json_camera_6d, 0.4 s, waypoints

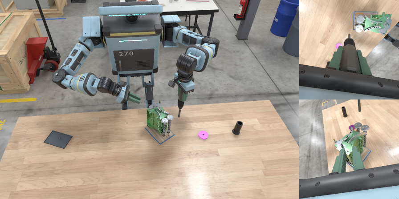R -64 4 1273, 87 39 31, -8 72 -69, 16. L 164 -15 1127, 0 69 72, -42 -65 63, 31. Base. Camera 1191, 0 -69 -72
{"right": {"position": [-0.064, 0.004, 1.273], "rotation": [0.493, -0.570, -0.658, -0.084, 0.721, -0.688], "gripper": 0.016}, "left": {"position": [0.164, -0.015, 1.127], "rotation": [-0.906, 0.308, -0.290, -0.423, -0.654, 0.628], "gripper": 0.031}, "base": [0.000, 0.000, 0.000]}

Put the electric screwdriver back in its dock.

{"right": {"position": [-0.064, 0.004, 1.273], "rotation": [0.491, -0.571, -0.658, -0.084, 0.721, -0.688], "gripper": 0.016}, "left": {"position": [0.164, -0.016, 1.126], "rotation": [-0.906, 0.308, -0.290, -0.423, -0.654, 0.628], "gripper": 0.000}, "base": [0.000, 0.057, 0.000]}
